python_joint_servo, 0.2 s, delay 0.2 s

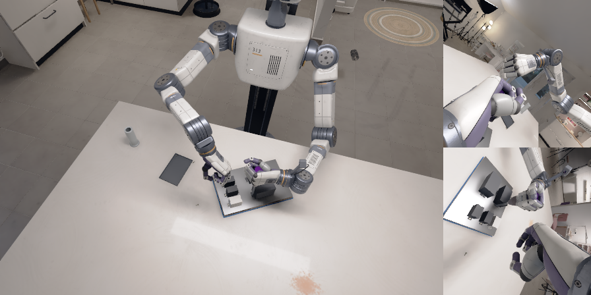R joints 77 21 -62 74 79 -75 -66, 673 -51 980, 49 -12 -86, -19 95 -24, 3, tips 18 33 106, 18 60 108, 6 43 74, -10 40 66, -21 39 59. L joints 32 20 -21 82 118 -64 7, 552 30 991, -48 -88 1, -87 48 -16, 0, tips 36 -65 102, 20 -36 70, 5 -34 70, -9 -29 68, -21 -28 67. Torso joints 652. Base. Camera 1045 81 1784, -54 -16 -83, -30 95 2
right.servo_j([1.342, 0.371, -1.088, 1.288, 1.371, -1.309, -1.160])
right.gripper.move(0.003)
right.move_thumb(0.018, 0.033, 0.106)
right.move_index(0.018, 0.060, 0.108)
right.move_middle(0.006, 0.043, 0.074)
right.move_ring(-0.010, 0.040, 0.066)
right.move_little(-0.021, 0.039, 0.059)
left.servo_j([0.558, 0.348, -0.372, 1.427, 2.051, -1.116, 0.130])
left.gripper.move(0.000)
left.move_thumb(0.036, -0.065, 0.102)
left.move_index(0.020, -0.036, 0.070)
left.move_middle(0.005, -0.034, 0.070)
left.move_ring(-0.009, -0.029, 0.068)
left.move_little(-0.021, -0.028, 0.067)
torso.move(0.652)
base.move(0.000, 0.000, 0.000)

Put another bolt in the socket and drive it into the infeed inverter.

right.servo_j([1.342, 0.369, -1.089, 1.283, 1.371, -1.309, -1.163])
right.gripper.move(0.004)
right.move_thumb(0.017, 0.033, 0.107)
left.servo_j([0.559, 0.343, -0.370, 1.413, 2.055, -1.125, 0.114])
left.move_thumb(0.034, -0.069, 0.100)
left.move_index(0.022, -0.043, 0.056)
left.move_middle(0.006, -0.042, 0.057)
left.move_ring(-0.011, -0.042, 0.049)
left.move_little(-0.023, -0.041, 0.047)
